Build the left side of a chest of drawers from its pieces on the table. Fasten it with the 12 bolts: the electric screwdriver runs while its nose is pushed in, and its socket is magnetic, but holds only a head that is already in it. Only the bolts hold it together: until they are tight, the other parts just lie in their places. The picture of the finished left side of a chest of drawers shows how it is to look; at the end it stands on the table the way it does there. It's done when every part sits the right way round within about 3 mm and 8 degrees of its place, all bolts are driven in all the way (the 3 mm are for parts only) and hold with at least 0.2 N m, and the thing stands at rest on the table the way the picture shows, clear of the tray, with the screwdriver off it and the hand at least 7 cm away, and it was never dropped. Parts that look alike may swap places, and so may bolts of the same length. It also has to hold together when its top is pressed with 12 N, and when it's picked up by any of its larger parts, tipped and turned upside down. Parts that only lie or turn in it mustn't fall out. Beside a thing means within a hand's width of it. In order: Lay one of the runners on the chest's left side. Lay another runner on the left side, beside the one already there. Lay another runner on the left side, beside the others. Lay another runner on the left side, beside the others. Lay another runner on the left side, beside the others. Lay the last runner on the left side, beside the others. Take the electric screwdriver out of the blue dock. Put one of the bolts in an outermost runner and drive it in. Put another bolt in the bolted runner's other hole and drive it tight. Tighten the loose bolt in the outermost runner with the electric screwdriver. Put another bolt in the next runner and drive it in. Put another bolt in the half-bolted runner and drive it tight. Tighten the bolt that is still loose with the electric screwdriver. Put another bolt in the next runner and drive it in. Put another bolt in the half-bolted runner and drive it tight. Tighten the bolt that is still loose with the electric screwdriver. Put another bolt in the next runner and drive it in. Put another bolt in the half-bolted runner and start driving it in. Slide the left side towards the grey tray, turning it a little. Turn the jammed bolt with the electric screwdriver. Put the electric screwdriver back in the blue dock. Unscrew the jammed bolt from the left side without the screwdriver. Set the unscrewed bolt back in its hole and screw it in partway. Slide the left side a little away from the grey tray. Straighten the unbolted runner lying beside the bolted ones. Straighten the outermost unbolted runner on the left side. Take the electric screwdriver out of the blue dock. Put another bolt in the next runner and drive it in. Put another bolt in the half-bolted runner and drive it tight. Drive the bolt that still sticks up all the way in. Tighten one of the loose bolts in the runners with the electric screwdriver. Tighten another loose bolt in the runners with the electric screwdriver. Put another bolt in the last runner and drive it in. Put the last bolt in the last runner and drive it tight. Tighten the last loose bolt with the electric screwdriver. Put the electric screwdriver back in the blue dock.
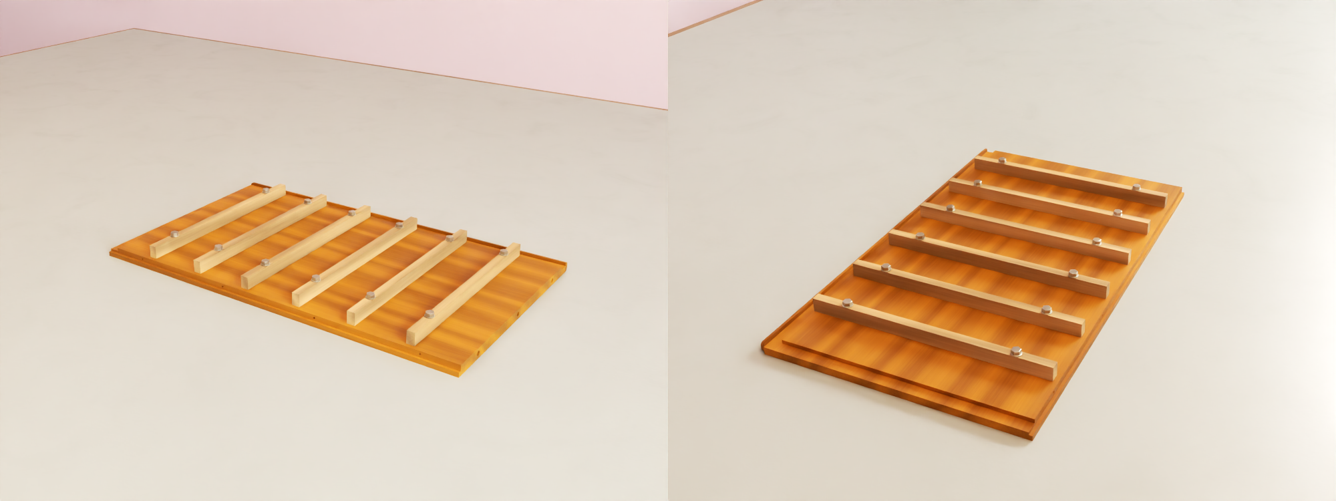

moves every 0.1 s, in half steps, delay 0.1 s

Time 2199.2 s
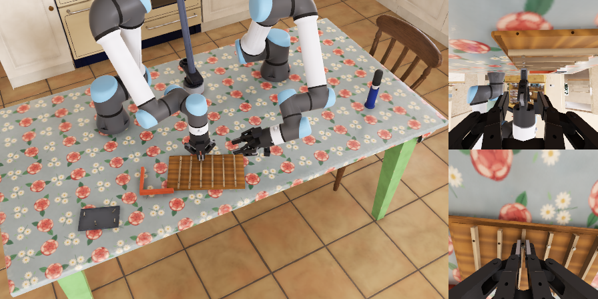C547 R471839555500600499600500502006 L505825556407537500499499400048

R500500500501598498500
R500500500500600500500
R500500500500600500500
R500500500500598500500
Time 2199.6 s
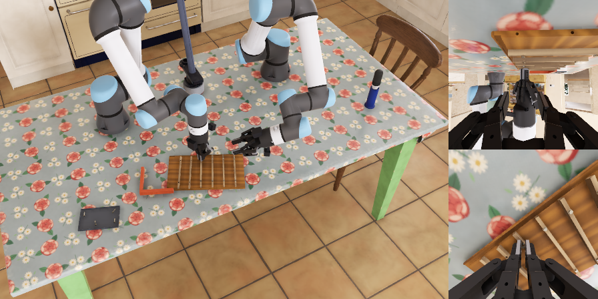C547 R471839555501600499574499432006 L505825556407537500499499400048

R498500499500598500500
R498500499500598500500
R500500500500600500500
R500500500500592500500
